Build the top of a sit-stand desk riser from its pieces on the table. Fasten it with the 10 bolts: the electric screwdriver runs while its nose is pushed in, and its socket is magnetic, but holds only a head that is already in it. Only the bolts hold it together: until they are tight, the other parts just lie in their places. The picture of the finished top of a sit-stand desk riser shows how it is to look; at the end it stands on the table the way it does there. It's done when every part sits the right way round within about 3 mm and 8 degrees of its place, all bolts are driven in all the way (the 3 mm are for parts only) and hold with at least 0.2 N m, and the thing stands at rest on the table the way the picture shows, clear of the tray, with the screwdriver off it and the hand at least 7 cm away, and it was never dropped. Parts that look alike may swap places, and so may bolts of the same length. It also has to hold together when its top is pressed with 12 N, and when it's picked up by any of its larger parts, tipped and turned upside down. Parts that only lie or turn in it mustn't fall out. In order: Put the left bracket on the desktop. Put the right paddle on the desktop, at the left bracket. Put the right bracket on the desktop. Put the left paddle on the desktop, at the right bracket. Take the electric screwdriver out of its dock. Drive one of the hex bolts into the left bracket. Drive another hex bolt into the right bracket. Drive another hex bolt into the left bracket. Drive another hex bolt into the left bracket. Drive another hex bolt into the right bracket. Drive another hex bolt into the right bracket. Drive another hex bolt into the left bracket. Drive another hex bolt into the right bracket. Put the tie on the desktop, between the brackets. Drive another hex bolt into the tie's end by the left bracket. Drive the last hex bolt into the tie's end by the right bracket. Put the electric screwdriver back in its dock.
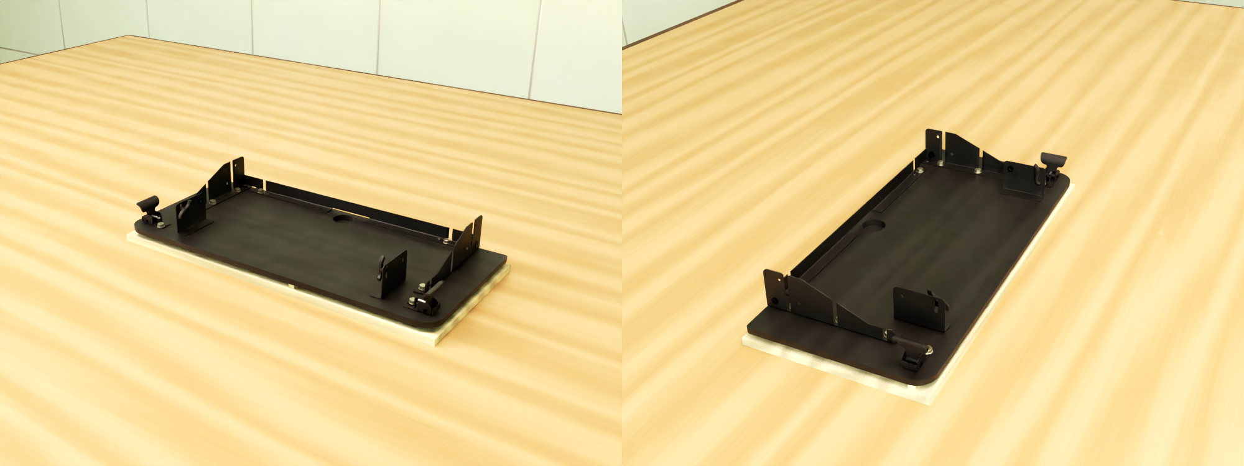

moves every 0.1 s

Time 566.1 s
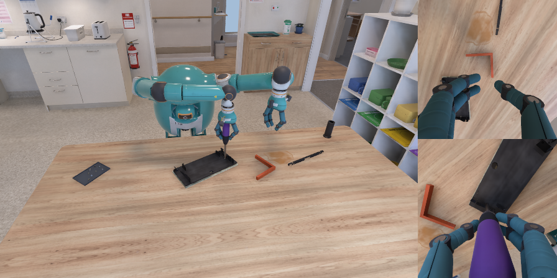C533 R522664510500600504407499538024t500480644i512522646m488520645e447606513 L573639494500600500553500415024t500521645i512480647m488480647e593610561

hold
hold
hold
hold
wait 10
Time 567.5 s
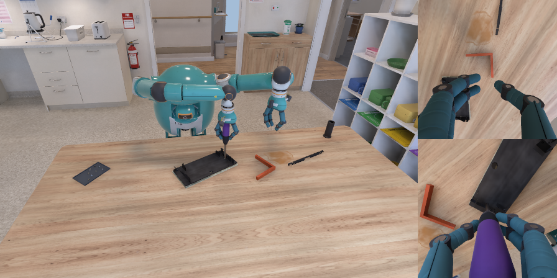C533 R522664510500600504407499538024t500480644i512522646m488520645e447606513 L573639494500600500553500415024t500521645i512480647m488480647e593610561

hold
hold
hold
hold
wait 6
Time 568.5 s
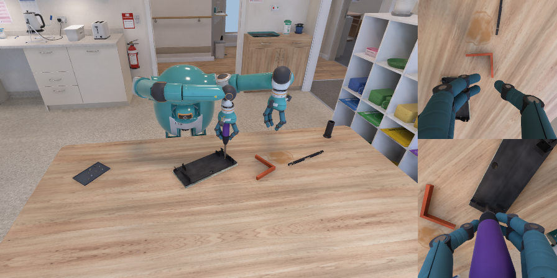C533 R522664510500600504407499538024t500480644i512522646m488520645e447606513 L573639494500600500553500415024t500521645i512480647m488480647e593610561

hold
hold
hold
hold
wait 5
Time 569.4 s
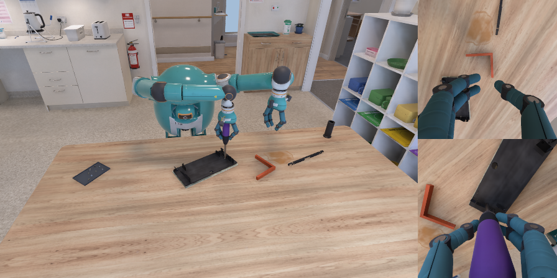C533 R522664510500600504407499538024t500480644i512522646m488520645e447606513 L573639494500600500553500415024t500521645i512480647m488480647e593610561

hold
hold
hold
hold
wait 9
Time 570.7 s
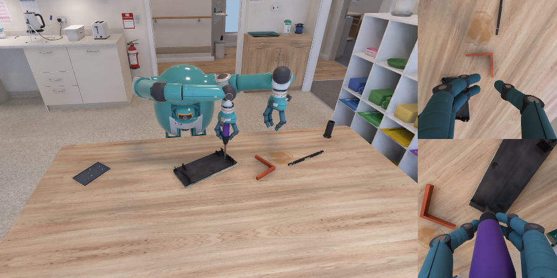C533 R522664510500600504407499538024t500480644i512522646m488520645e447606513 L573639494500600500553500415024t500521645i512480647m488480647e593610561

hold
hold
hold
hold
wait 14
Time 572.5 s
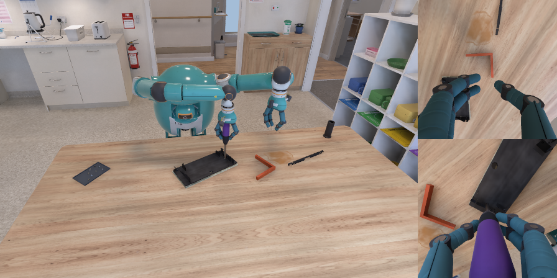C533 R522664510500600504407499538024t500480644i512522646m488520645e447606513 L573639494500600500553500415024t500521645i512480647m488480647e593610561

hold
hold
hold
hold
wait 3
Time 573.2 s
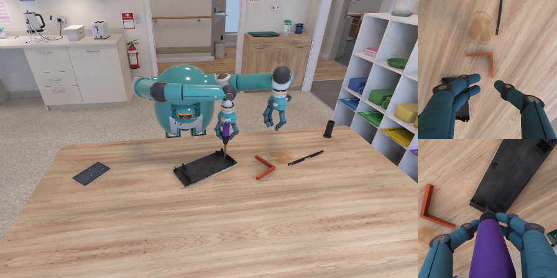C533 R522664510500600504407499538024t500480644i512522646m488520645e447606513 L573639494500600500553500415024t500521645i512480647m488480647e593610561

hold
hold
hold
hold
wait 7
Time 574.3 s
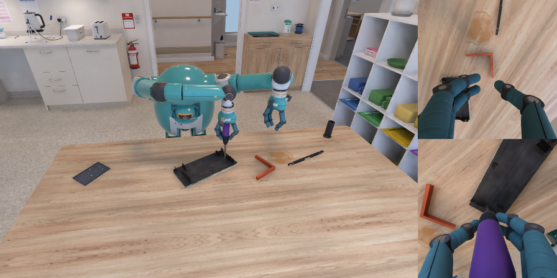C533 R522664510500600504407499538024t500480644i512522646m488520645e447606513 L573639494500600500553500415024t500521645i512480647m488480647e593610561

hold
hold
hold
hold
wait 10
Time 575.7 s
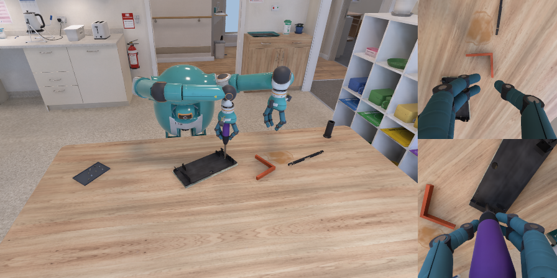C533 R522664510500600504407499538024t500480644i512522646m488520645e447606513 L573639494500600500553500415024t500521645i512480647m488480647e593610561

hold
hold
hold
hold
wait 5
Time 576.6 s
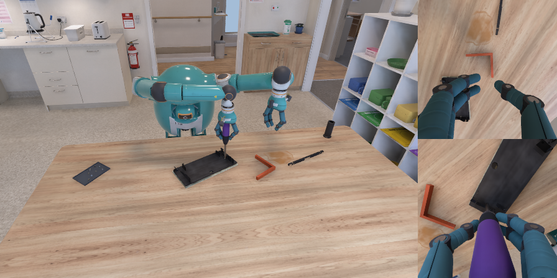C533 R522664510500600504407499538024t500480644i512522646m488520645e447606513 L573639494500600500553500415024t500521645i512480647m488480647e593610561

hold
hold
hold
hold
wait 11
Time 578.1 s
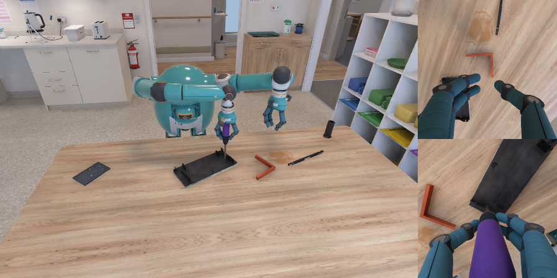C533 R522664510500600504407499538024t500480644i512522646m488520645e447606513 L573639494500600500553500415024t500521645i512480647m488480647e593610561

hold
hold
hold
hold
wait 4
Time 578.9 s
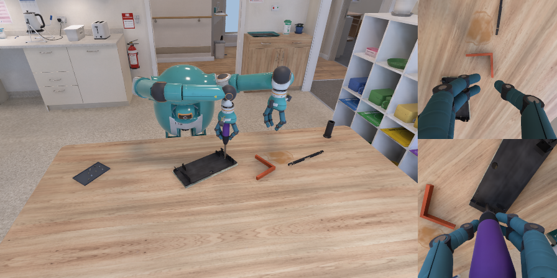C533 R522664510500600504407499538024t500480644i512522646m488520645e447606513 L573639494500600500553500415024t500521645i512480647m488480647e593610561

hold
hold
hold
hold
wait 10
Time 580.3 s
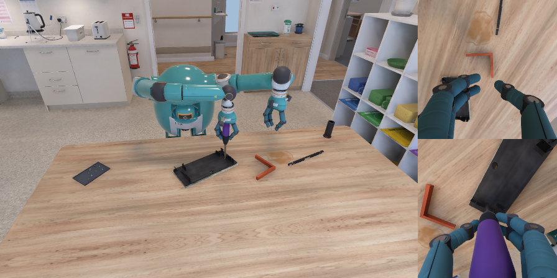C533 R522664510500600504407499538024t500480644i512522646m488520645e447606513 L573639494500600500553500415024t500521645i512480647m488480647e593610561

hold
hold
hold
hold
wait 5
